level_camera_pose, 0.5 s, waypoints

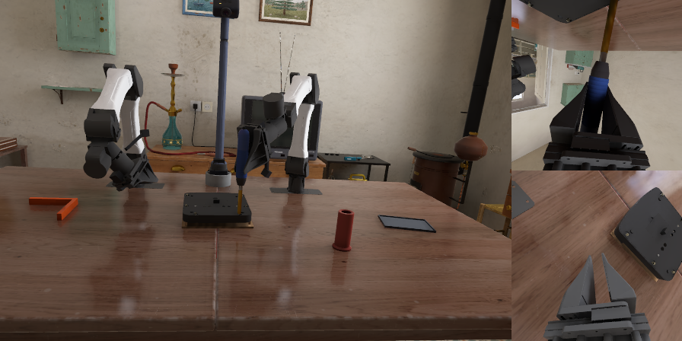R -298 303 1065, 54 75 37, 82 -37 -44, 18. L -22 220 928, -57 39 -73, 78 -1 -62, 30. Camera 386, 2 23 97, 100 -7 0
R425576516554575537582463456018 L494555482443539427578499438030

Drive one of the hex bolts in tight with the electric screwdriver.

L494555482420540456548498412020
